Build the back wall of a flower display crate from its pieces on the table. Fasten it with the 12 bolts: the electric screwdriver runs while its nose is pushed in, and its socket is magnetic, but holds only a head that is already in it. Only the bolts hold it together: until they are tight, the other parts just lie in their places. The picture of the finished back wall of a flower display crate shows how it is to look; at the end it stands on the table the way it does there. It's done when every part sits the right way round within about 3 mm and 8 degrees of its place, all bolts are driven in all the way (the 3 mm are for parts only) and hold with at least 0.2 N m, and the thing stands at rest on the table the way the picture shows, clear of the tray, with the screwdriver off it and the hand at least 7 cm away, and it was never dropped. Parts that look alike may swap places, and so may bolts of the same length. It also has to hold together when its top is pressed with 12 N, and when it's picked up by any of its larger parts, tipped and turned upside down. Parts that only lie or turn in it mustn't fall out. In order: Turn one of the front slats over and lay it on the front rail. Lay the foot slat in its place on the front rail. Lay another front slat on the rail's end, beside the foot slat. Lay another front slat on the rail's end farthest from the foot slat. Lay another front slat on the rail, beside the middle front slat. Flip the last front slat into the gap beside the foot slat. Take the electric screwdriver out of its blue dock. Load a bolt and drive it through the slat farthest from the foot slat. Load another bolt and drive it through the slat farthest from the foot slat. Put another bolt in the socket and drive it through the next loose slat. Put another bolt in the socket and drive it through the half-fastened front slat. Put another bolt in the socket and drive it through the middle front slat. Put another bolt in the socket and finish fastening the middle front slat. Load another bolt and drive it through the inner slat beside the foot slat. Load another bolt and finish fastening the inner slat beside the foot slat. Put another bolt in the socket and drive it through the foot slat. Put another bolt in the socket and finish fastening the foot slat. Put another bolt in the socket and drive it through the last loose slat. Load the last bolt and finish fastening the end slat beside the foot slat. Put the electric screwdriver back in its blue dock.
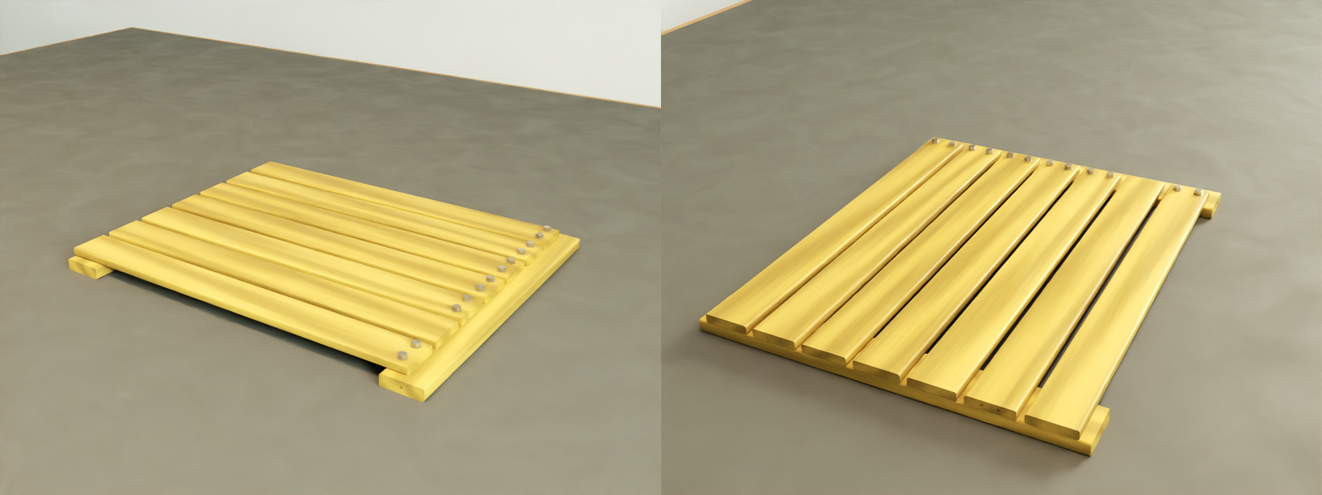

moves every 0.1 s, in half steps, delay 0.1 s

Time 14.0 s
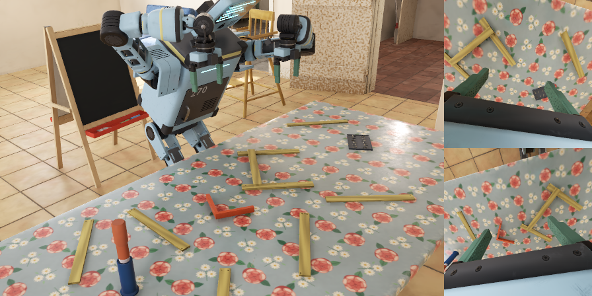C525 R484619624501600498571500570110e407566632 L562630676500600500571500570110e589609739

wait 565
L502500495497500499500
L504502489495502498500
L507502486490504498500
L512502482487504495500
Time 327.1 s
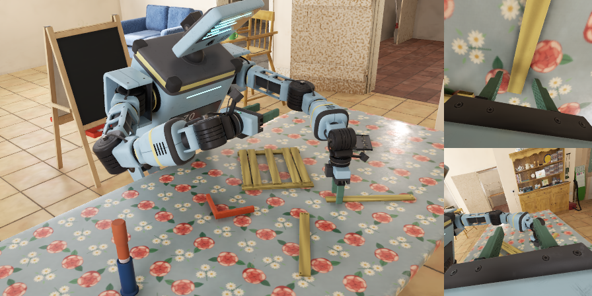C525 R529608532571502570570500429058e422631521 L591703565500600501498501400058e569635638

hold
hold
hold
hold
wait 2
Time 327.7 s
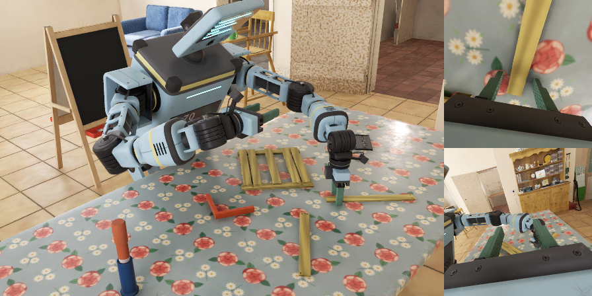C525 R529608532571502570570500429058e422631521 L591704565500600501498501400058e569636638

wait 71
L500500500500500500460
L500500500500500500460
L500500500500500500460
L500500500500500500460
L500500500500500500470
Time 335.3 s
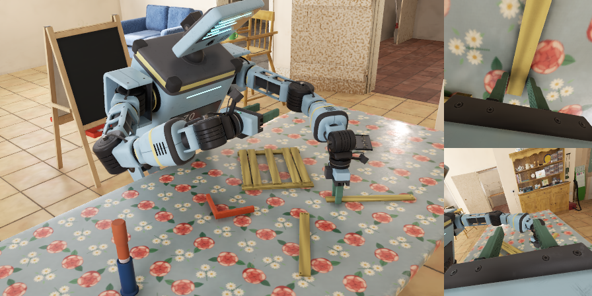C525 R529608532571502570570500429058e422631521 L591704565500600501498501400030e569636638

hold
R500502500
R500510504493500503500 L500492500
R499522513483498510500 L500484500
R498540525470498516500 L497472503500502500500
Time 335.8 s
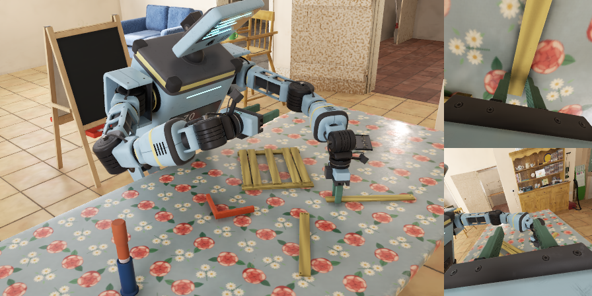C525 R529610533571506570570499429058e422630521 L591703565500600501498501400030e569635639

R495560533457496521500 L492464508500508500500
R493570538449494527500 L482460514500518500500
R492576541442492532500 L471464524500528500500
R492580541440490533500 L458472534500540500500
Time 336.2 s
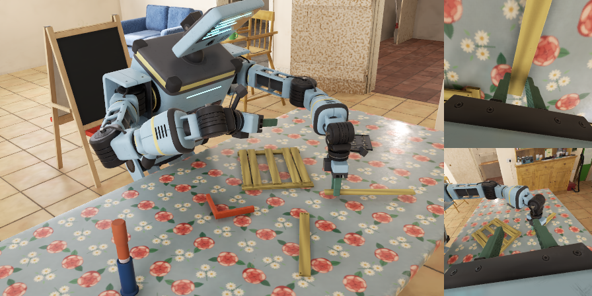C525 R528621539566535567573490433058e420625521 L589696567501600501491501400030e573632642

R489578540440488533500e523450503 L448476540500548500500
R488578538441484535500 L442480543501552502500
R486574539444482536500 L441482544501554502500
R486576537445482539500 L441484544501554502500
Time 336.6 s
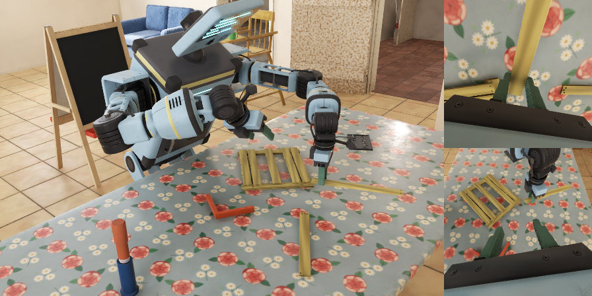C525 R525640548543579543584482449058e428613522 L576690576501600500453501411030e581628654

R485572535447482539500e567456519 L443482545500554500500
R484572533452482539500 L443482545500554500500
R484570529457482536500 L442482543500554500500
R489564520466486528500 L442484543503554501500
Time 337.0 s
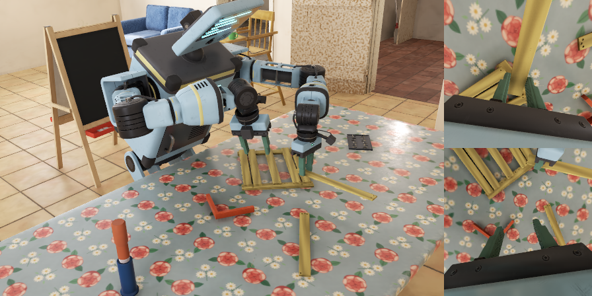C525 R522656555513598513594492467058e443606526 L563686586501600500422501438030e584625661

R493554514476490519500 L443482545503554501500
R495540509488494512500 L443480545500554500500
R498526505 L442480543500554500500
R499512503 L441480544501552502500
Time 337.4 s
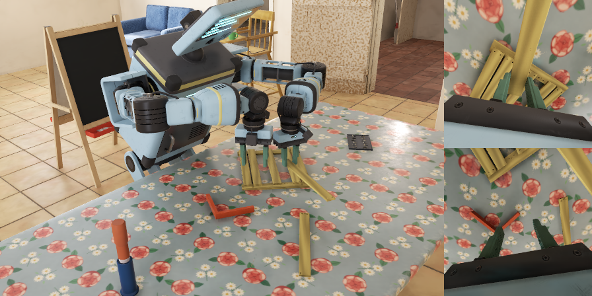C525 R521665558500600498596500473058e449607529 L552683595501600500405501469030e585624665

L441480544501552502500
R500500500 L446482541500550500500
L453486536500544500500e502486499
Re501494502 L466488526500532500500
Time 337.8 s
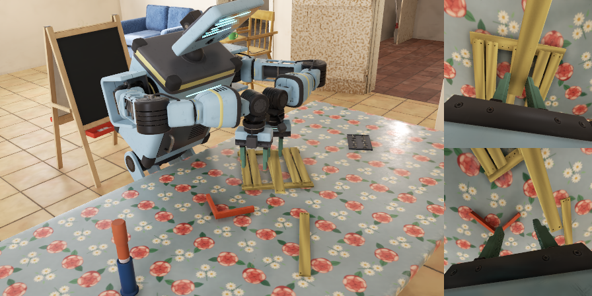C525 R520667558499600498596500474058e450608529 L538678605501600499401501513030e586621666

L478492519502522499500
L489494509501512502500
L495502504
hold
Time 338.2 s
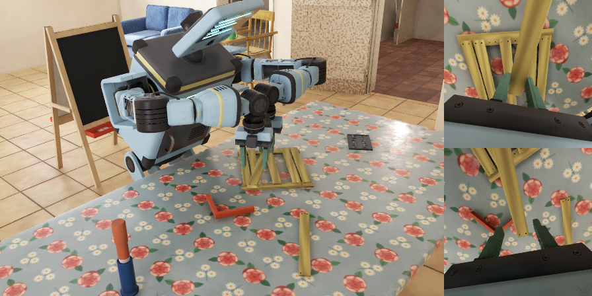C525 R520667558499600498596500474058e450607529 L534677609501600500404501527030e586620666

hold
hold
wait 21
R500504500
R500508500
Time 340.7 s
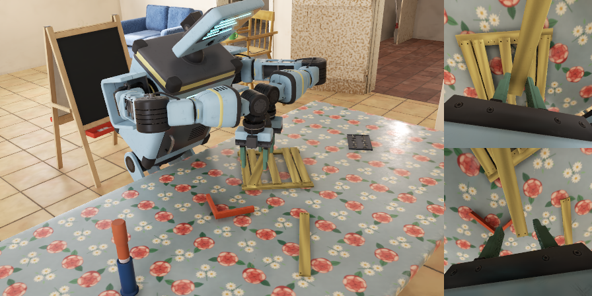C525 R520667558499600498596500474058e450607529 L534677609500600500404500527030e586620666

R500514500
R499520498
R499526498
R501528497
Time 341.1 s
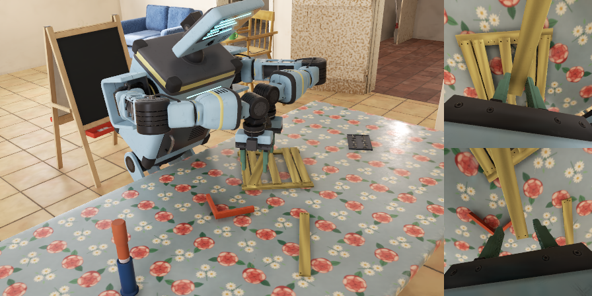C525 R520671558499600498596500474058e450609528 L534677609500600500404500527030e586620666

R502526499
R500522500
R500518500
R499514498
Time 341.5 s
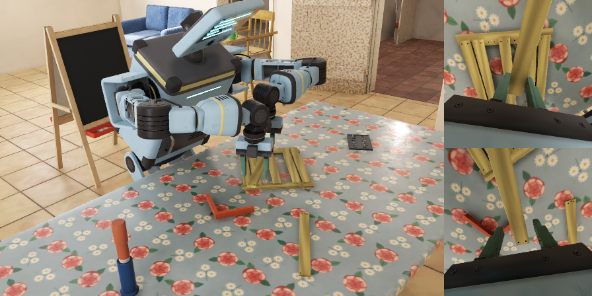C525 R521676558499600499596500474058e450612528 L534677609500600500404500527030e586620666

hold
hold
hold
hold
hold
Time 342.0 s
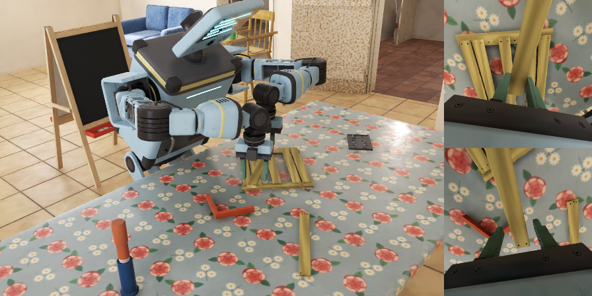C525 R521677558499600498596500474058e450612528 L534677609500600500404500527030e586620666

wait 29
R500500500500500500460
R500500500500500500460
R500500500500500500460
R500500500500500500463
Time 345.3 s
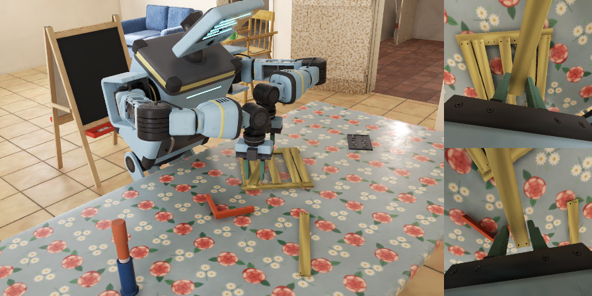C525 R521677558499600498596500474031e450612528 L534677609500600500404500527030e586620666

hold
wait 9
L500500500500500500528
hold
hold
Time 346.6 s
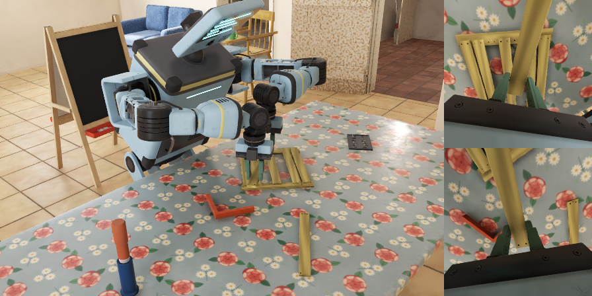C525 R521677558499600498596500473030e450612528 L534677609500600500404500527046e586620666

hold
L500498500
R501504502 L500490500
R501508502 L500480500
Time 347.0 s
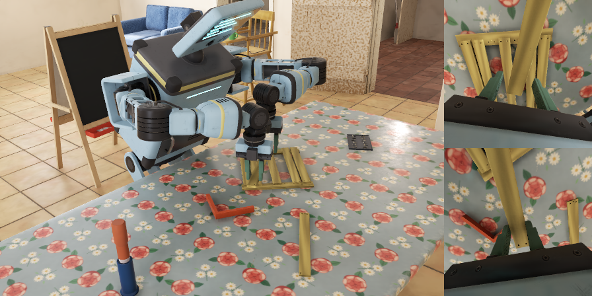C525 R521678558499600498596500474030e450612528 L534676609500600500404500527058e586619666

R500514500 L503468503
R501520502 L508458509
R503524512500498500500 L523460523
R508524527500496500500 L537470539
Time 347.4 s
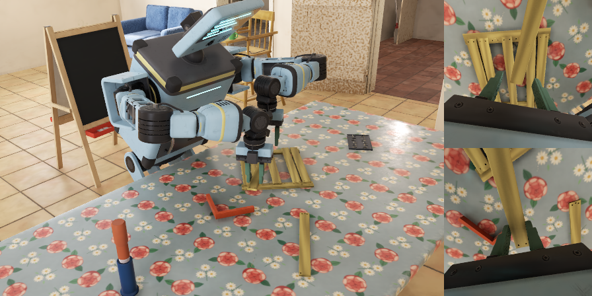C525 R521681558499600498596500474030e451614528 L535669610500600500404501527058e586616668

R515520548500492500500 L552484554
R520518565497488499500 L562496562
R524516579497484499500e555502530 L567502567
R525516587500482500500 L569502568e503504606
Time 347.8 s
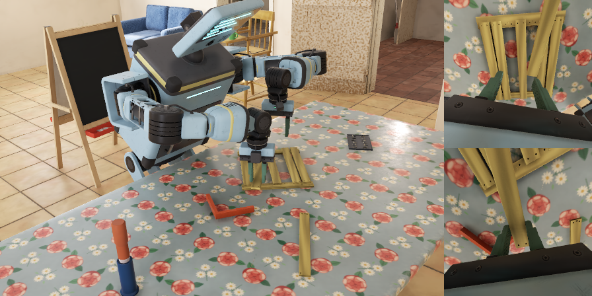C525 R525686572500600497598500482030e461616533 L549666624500600499404500527058e590617689

R526514589500484500500 L569502568
R526514589499484498500 L567504569
R523518588499484498500 L568506571
R524514585499484498500 L567500569
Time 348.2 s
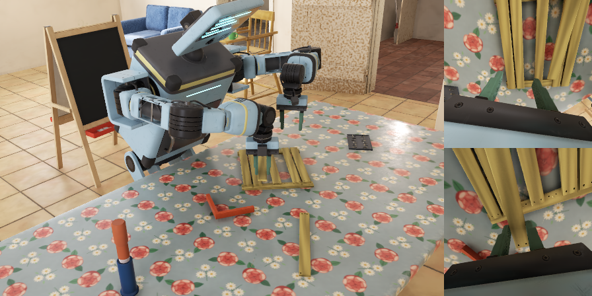C525 R530689589500600496600499493030e471617540 L562667637500600499404500527058e589618707

R519518568500488500500 L563500564
R515522548500492500500 L557500556
R508526527500494500500 L543500542
R503526512 L527500527
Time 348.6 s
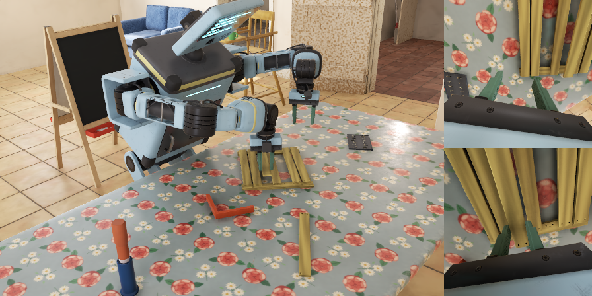C525 R534693602501600496600499502030e480620550 L576667650500600499404500527058e584620725

R501520502 L515500513
R499512498
R499506498
R500502500 L500500500
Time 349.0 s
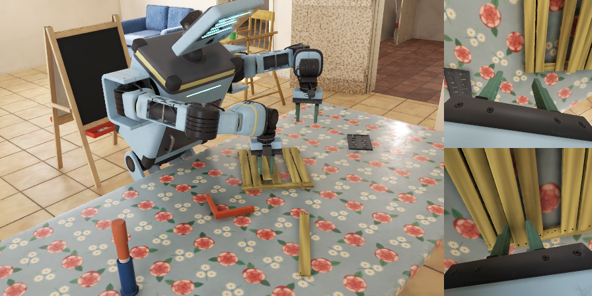C525 R534697603501600496600499502030e482623551 L578667653500600500404500527058e582620730

hold
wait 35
R500502500
R502506499
R501510497
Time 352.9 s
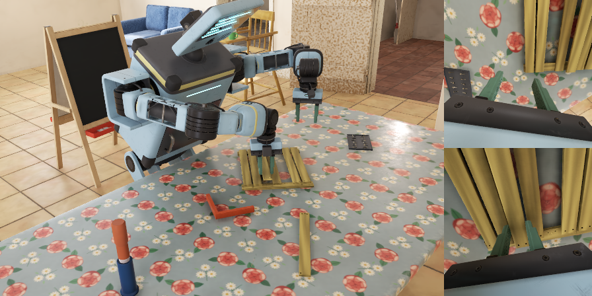C525 R534698603501600496600499502030e482623551 L578667653500600500404500527058e582620730

R499508498
R499504498
R500502500
hold
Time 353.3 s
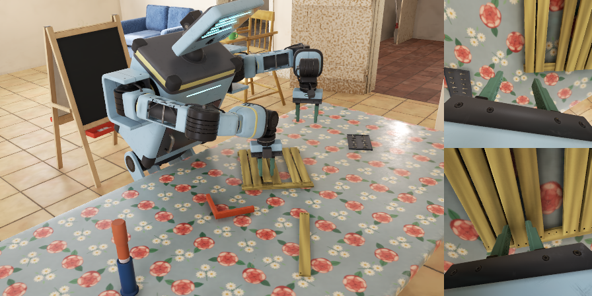C525 R534699602501600496600499502030e482624551 L578667653500600500404500527058e582620730

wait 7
R500504500
R500506500
R500506500
R499506498
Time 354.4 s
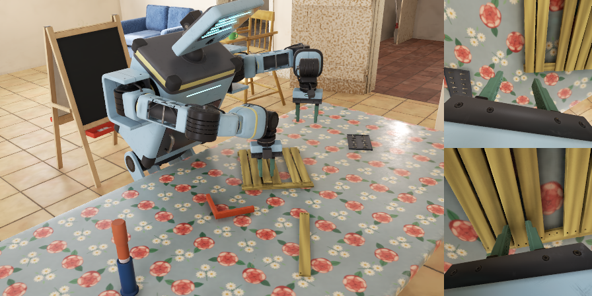C525 R534700602501600496600499502030e482625551 L578667653500600500404500527058e582620730

hold
R497504499
hold
R500500500
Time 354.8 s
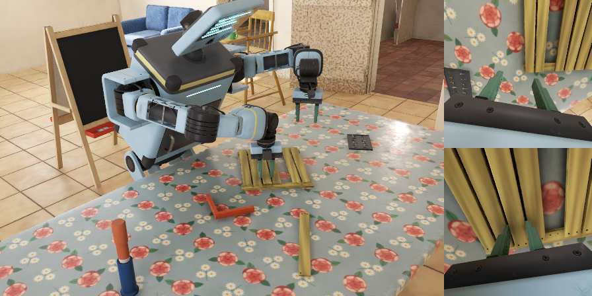C525 R534701602501600496600499502030e481625551 L578667653500600500404500527058e582620730

hold
hold
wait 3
R500500500500500500514
R500500500500500500507
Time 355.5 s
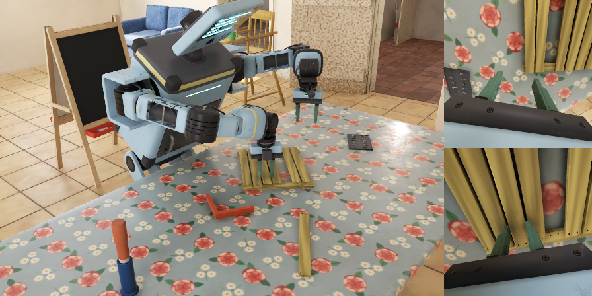C525 R534701602501600496600499502030e481625551 L578667653500600500404500527058e582620730

hold
R500496500
R500490500
R500480500
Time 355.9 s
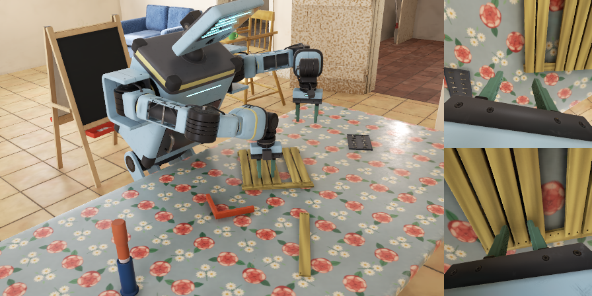C525 R534700602501600496600499502037e481625551 L578667653500600500404500527058e582620730

R500470500
R500464500
R500464500
R500470500
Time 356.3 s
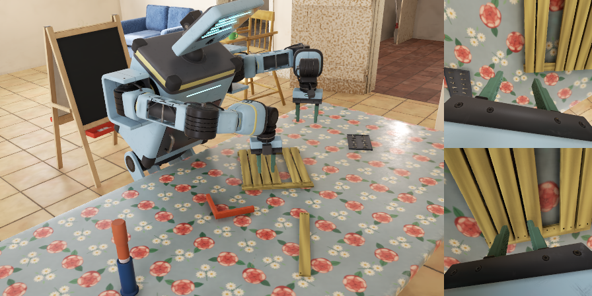C525 R534693602501600496600499502037e481621550 L578667653500600500404500527058e582620730

R500478500
R500488500
hold
hold
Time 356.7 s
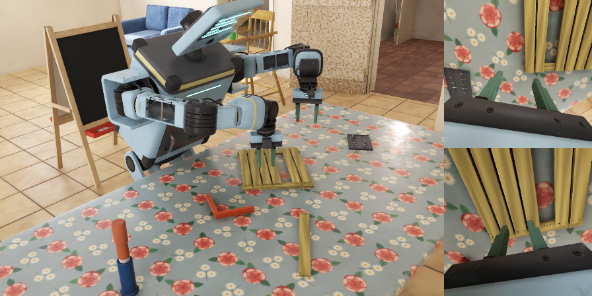C525 R534689602501600496600499502037e481619550 L578667653500600500404500527058e582620730

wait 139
R500502500 L500502500
Re501490502 Le499486503
Re500482504 L500502500e497476503
Le497474503
R500500500 Le496474502
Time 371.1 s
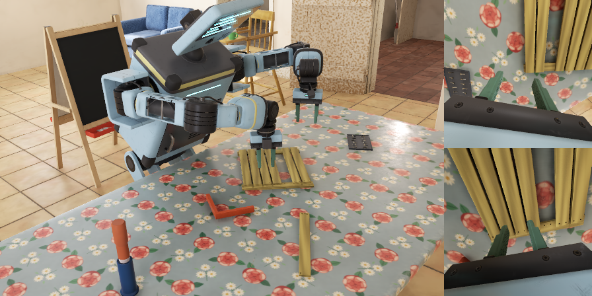C525 R534690602501600496600499502037e481617551 L578667653501600500404501527058e582617730

L500502500
R500498500 L500498500e498484501
hold
hold
